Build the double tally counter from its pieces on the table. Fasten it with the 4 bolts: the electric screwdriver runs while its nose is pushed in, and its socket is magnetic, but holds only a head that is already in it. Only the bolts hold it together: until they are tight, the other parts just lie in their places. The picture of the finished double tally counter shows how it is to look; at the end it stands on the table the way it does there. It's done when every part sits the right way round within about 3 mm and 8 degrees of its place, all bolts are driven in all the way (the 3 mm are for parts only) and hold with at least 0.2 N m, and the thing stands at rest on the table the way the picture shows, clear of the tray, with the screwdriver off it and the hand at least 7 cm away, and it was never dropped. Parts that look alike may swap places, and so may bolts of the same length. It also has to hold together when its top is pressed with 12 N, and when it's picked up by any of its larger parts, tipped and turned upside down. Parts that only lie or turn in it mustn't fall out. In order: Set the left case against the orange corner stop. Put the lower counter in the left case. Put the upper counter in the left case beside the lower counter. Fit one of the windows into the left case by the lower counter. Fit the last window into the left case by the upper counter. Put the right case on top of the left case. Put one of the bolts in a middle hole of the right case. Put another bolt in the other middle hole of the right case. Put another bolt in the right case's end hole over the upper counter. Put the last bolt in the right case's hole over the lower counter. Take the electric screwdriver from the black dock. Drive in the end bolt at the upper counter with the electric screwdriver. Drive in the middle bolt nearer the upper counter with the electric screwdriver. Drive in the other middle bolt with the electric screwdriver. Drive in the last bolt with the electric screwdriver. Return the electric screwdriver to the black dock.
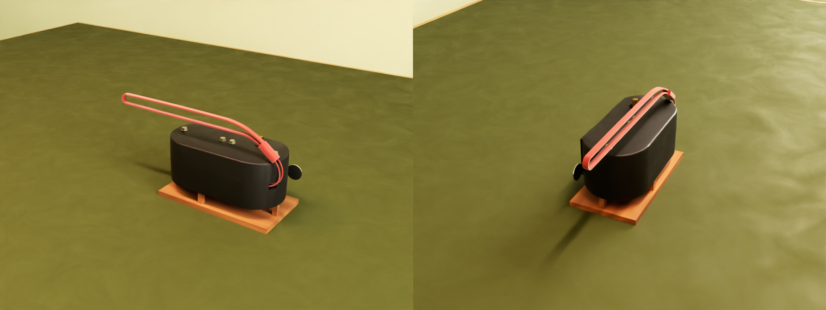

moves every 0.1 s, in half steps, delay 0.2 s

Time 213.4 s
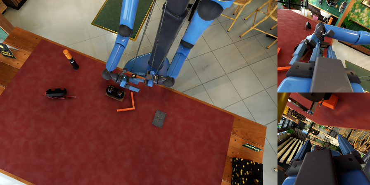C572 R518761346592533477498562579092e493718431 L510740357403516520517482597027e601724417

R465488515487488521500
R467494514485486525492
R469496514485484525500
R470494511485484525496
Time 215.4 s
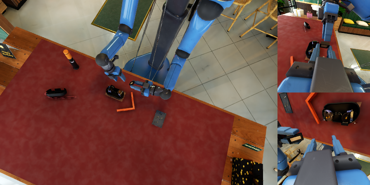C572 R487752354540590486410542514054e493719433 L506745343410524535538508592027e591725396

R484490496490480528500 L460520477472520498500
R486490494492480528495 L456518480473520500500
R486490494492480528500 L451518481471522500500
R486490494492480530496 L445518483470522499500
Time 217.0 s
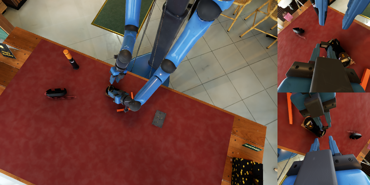C572 R477742345467589470421456457034e504721436 L471758333431553550572552546027e563712364

R501498498
hold
hold
hold
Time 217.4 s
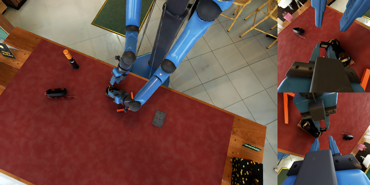C572 R478740343460586468428449453034e505721436 L471758333431553550572552546027e563712364

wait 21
R498502499
R497506497
R494512495498502501500
R489522493
R487528491
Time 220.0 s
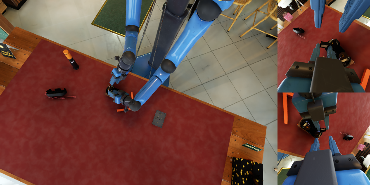C572 R477741343460586468427449454034e505721435 L471758333431553550572552546027e563712364

R486528489
R488526489
R488522489
R489520493
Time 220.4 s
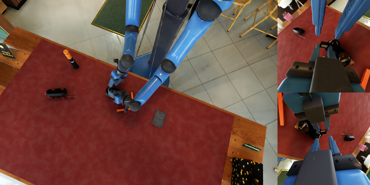C572 R474747341460586468427449455034e504721436 L471758333431553550572552546027e563712364

R492516494
R496512495
hold
R500502500
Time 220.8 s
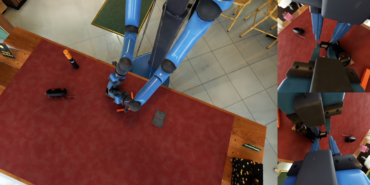C572 R472751339460586468427449455034e503721435 L471758333431553550572552546027e563712364

hold
R500500500500500500466
hold
hold
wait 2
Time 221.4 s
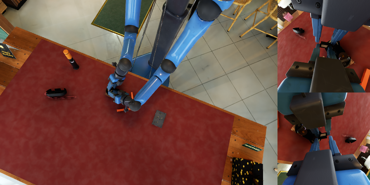C572 R472752338460586468427449455034e503721435 L471758333431553550572552546027e563712364

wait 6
L500500500500500500515
L500500500500500500511
hold
hold
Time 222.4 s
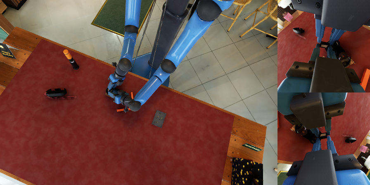C572 R472752338460586468427449455023e503720435 L471758333431553550572552546027e563712364

hold
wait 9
L504498499
L506496498
L510490493
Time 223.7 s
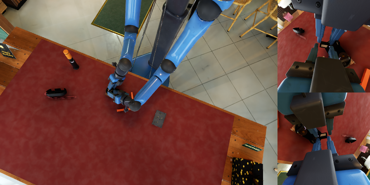C572 R472752338460586468427449455023e503721435 L471758333431553550572552546038e563712364

L519484486
L526480482500498500500
L532476480501498498500
R502500501499502498500 L535478479503492497500
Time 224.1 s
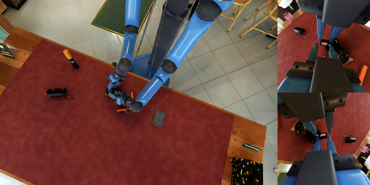C572 R472752338460586468427449455023e503721435 L475755331431553550572552546038e564712364

R503502503500506494500 L533482479505484496500
R508504506499512490500 L532486482507478494500
R513504509499518484500 L531490484510472493500
R514504511498524480500 L531494486510470493500
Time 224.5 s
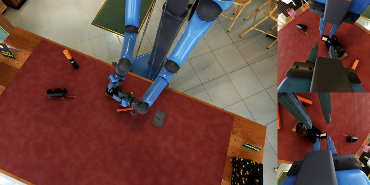C572 R472753339461587469424451457023e503720435 L482751326428553545569548554038e569714365

R514506512499526477500 L533496486510470493500
R517506514499526475500 L533496486510468493500
R518506511499526475500 L531498486510468491500
R518506511499526475500 L531498484510468491500
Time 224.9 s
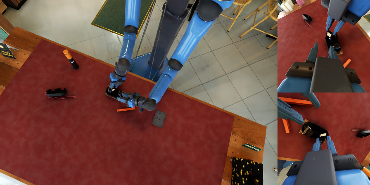C572 R476754341470592474411464473023e503720433 L489750322423555532557539572038e576719371

R516506512499526475500 L530496483510470493500
R516506512499526477500 L533496484510470493500
R516508510499526477500 L533498484510468491500
R517506509497524476500 L531498484510468491500
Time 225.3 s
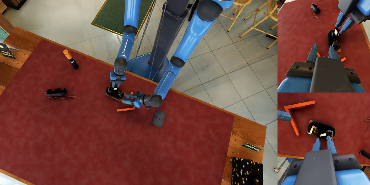C572 R479756344483596478402481492023e502720433 L496749319420558517540530587038e581722378

R517504509497524476500 L531496486510470493500
R517504509499526477500 L533498486510470493500
R517506509499526477500 L535498485510468491500
R517508509499526477500 L536498487510468491500
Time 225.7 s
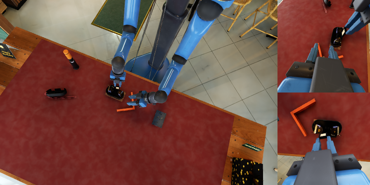C572 R483757346496598479401499512023e501720434 L504748315422563503520520596038e585723384

R515508508499524477500 L535496485510470491500
R512512507499520482500 L535496485510470491500
R510520505498516486500 L533496486510470493500
R506522505500508492500 L535498485510468493500
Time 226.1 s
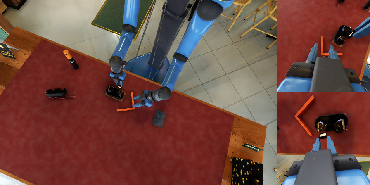C572 R487759348509597478406516531023e500721436 L512748312428568489497512599038e588724389

R501516502 L535498485510468491500
R500508500 L536498487510470491500
L536498489510470491500
L534496488510468491500
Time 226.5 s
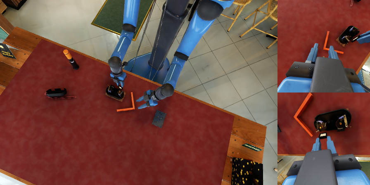C572 R488763348512596477409520536023e500721438 L519747309436574478474505596038e589725392

L534496488510468491500
L536498487510470491500
L538498488510470491500
L538496488510468491500
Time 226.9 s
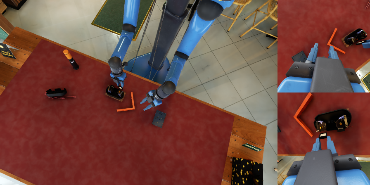C572 R488763348512596477409520535023e500721438 L527747306448580470451501587038e590725393

L538498488510468491500
L538498487510470491500
L538496488510470493500
L536496489510468493500
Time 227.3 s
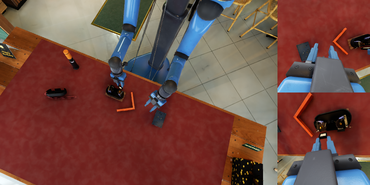C572 R488763348512596477409520535023e500721438 L536747303461586466432498573038e590725392

L536496489510468491500
L536496489510470491500
L536498489508472491500
L529498491507478494500
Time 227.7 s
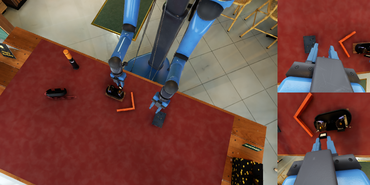C572 R488763348512596477409520535023e500721438 L544746301475590465416498555038e589725389

L517498495505484494500
L510498499503492497500
hold
L500500500
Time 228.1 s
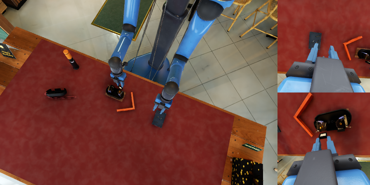C572 R488763348512596477409520535023e500721438 L550745299485593466409500541038e588724386

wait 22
R499502498
R498504494502496499500
R497506490504494499500
R497508490504494499500
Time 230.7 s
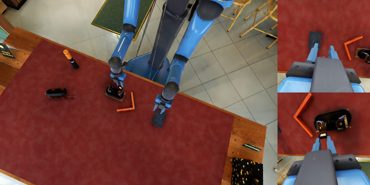C572 R488763348512596477409520535023e500721438 L550745299484593466409500541038e588724386

R498510494
R499508498
R500504500500502500500
R501502502500506500500
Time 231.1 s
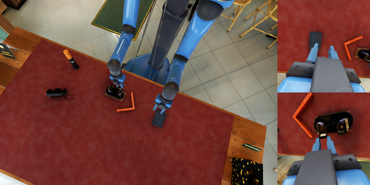C572 R487765346514597480408520532023e499720435 L550746299484593466409500541038e588724386

R501502502501506502500
R500502500504506507500
R502502499507504515500
R504502499508500520500
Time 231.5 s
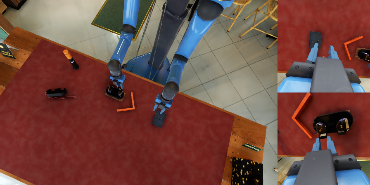C572 R487766346513597479409520535023e499720435 L550745299484593466409500541038e588724386

R506502498508498520500
R505500496507500517500
R504498499503500511500
R500498500
